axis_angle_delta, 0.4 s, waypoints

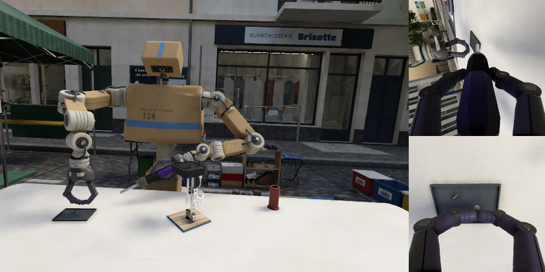R 467 -198 37, 0 0 -100, -6 100 0, 0, tips 0 -7 129, 0 6 129. L 319 32 108, 46 -81 -37, -16 34 -93, 27, tips 0 23 146, 0 -20 145. Base. Camera 1155 258 409, -99 -3 -14, -4 100 4

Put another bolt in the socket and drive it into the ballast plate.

right position: -2.6 2.2 0.6; rotation: 0.01 0.00 -1.00 26.0; thumb: 0.0 0.5 -0.3; index: 0.0 -1.0 -0.6
left position: 0.0 -0.1 0.1; rotation: -0.98 0.20 0.04 0.2; gripper: 1.2; thumb: 0.0 -2.7 -1.2; index: 0.0 3.5 -1.8
base: 0.0 0.0 0.0
